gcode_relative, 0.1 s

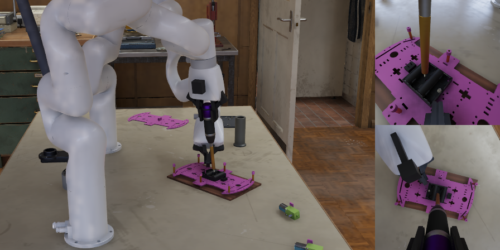R 401 -29 233, 10 10 -99, 84 -54 3, 31. L 413 62 50, -10 -76 -65, -99 14 0, 0. Camera 208 -1636 709, 8 95 -30, 100 -8 0

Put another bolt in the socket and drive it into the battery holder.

T1 G91 G1 X0.2 Y0.1 Z-3.6 A0.0 B0.0 C0.0 S18.9
T2 G91 G1 X0.0 Y0.0 Z-2.7 A0.0 B0.0 C-0.3 S0.0
